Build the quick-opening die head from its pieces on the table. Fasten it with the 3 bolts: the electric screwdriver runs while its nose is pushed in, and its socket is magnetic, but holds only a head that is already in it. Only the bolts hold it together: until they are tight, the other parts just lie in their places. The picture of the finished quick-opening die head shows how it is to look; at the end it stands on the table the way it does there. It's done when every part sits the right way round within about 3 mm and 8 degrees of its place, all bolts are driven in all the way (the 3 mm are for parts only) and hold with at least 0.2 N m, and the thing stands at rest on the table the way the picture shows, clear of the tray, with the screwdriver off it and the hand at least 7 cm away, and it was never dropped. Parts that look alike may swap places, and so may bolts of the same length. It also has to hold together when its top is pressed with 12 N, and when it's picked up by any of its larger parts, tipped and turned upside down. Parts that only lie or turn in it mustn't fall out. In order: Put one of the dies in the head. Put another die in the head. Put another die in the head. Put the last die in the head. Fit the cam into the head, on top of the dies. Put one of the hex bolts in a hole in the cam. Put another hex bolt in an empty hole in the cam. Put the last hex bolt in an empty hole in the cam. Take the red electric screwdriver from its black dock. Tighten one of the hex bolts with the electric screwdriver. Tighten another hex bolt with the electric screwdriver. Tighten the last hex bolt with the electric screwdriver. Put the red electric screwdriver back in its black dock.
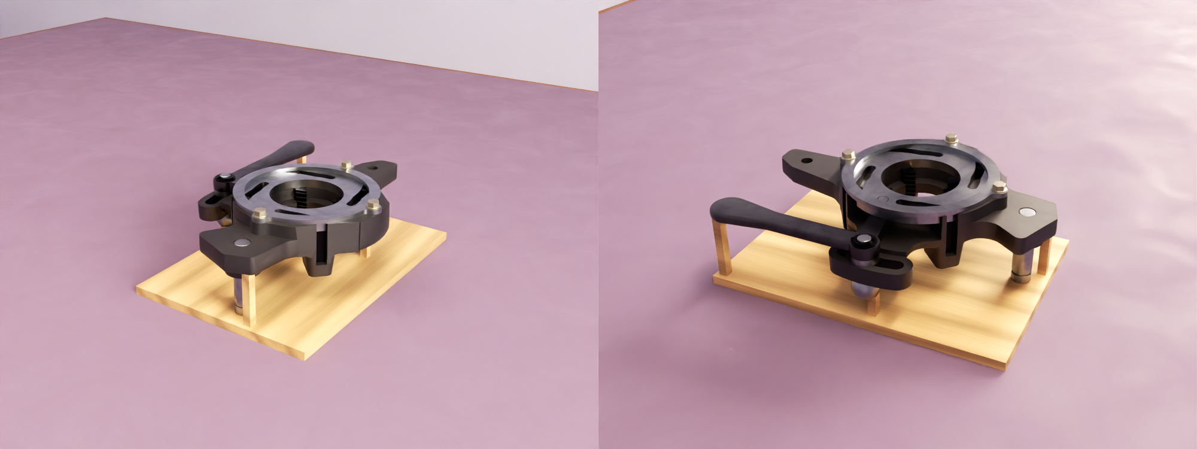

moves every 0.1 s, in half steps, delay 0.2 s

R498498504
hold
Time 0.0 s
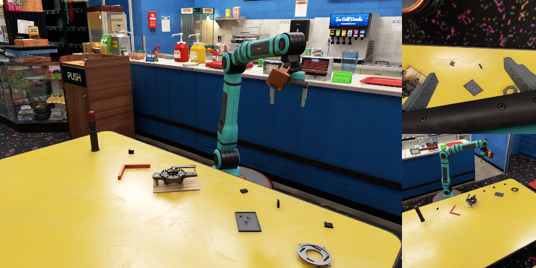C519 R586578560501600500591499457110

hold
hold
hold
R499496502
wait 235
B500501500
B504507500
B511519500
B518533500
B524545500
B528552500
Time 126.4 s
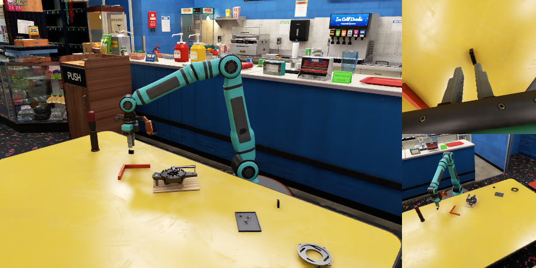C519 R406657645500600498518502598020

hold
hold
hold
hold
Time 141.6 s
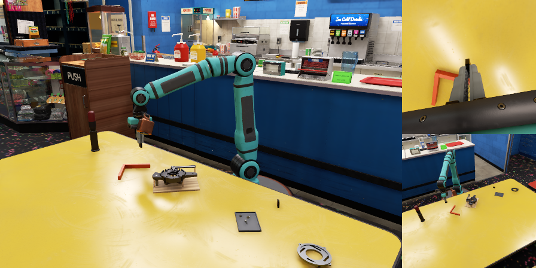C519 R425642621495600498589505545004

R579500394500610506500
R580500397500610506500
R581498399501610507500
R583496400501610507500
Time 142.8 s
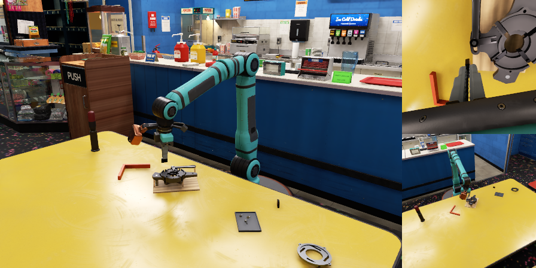C519 R461642574496599512528513405004

R577500404505604498500
R568500415503592497500
R552502433503574497500
R529504460501550498500
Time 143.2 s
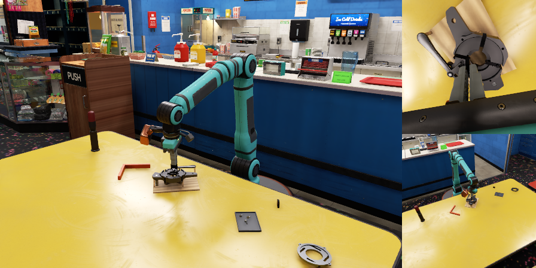C519 R473642558505599515471516406004

R508510486501528498500
R486514507
R478514517
R480510516500502500500
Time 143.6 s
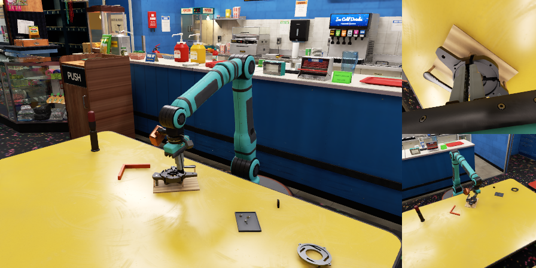C519 R479643550511598514442518421004

hold
R496500505
hold
hold
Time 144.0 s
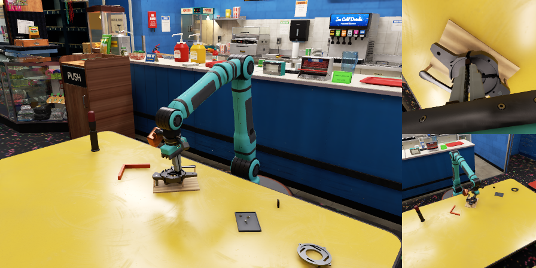C519 R476646552512598514440518422004

hold
R502498501
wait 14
R503500503
R503504503
R503508503
R503510503
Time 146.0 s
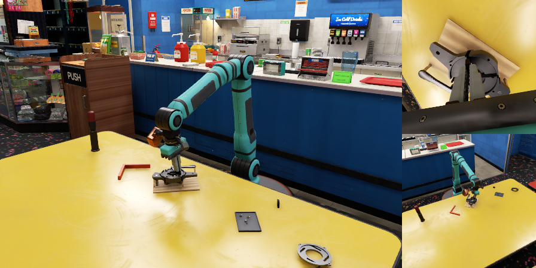C519 R475646552512598514440518422004

R503510503
R504506502
R502504501
R501502498
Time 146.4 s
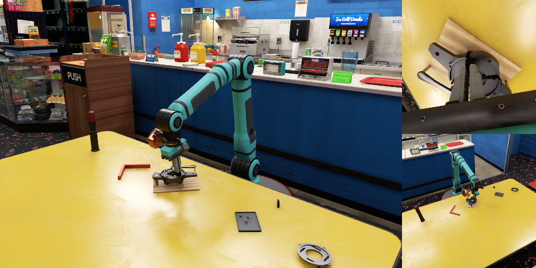C519 R476647552512598514440518422004

R499502497
R498502495
R499502497494500504500
R500502500488500508500
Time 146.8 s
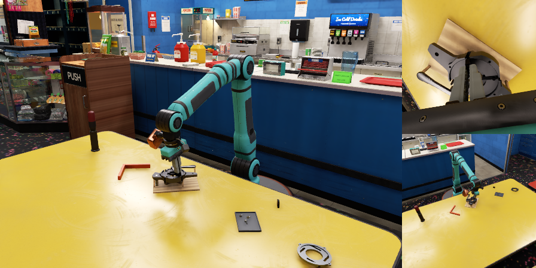C519 R475648552512598514440519422004

R503502503484500513500
R505500504482500518500
R507502505487500521500
R507504505490500524500
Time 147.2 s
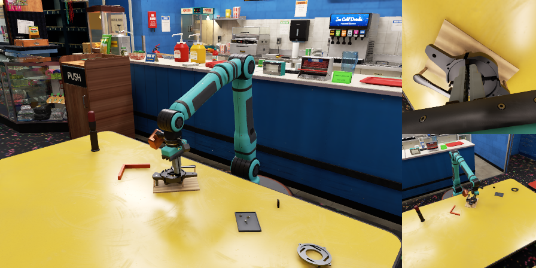C519 R475648552508599509440512421004

R507506505494500519500
R505508504493500512500
R502508505492500503500
R500510504491500496500
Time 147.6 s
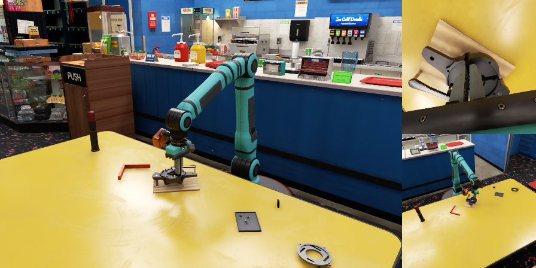C519 R476649552497600504439501421004

R500512504492500492500
R500514504494500493500
R501514503
R501510503
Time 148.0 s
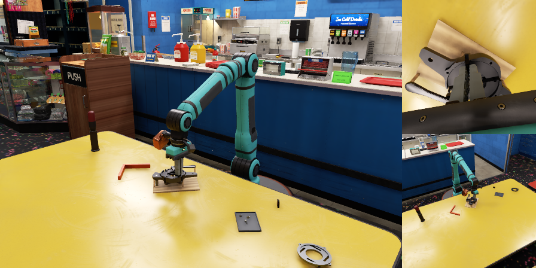C519 R476651553498600499439498421004

R502506501
hold
hold
hold
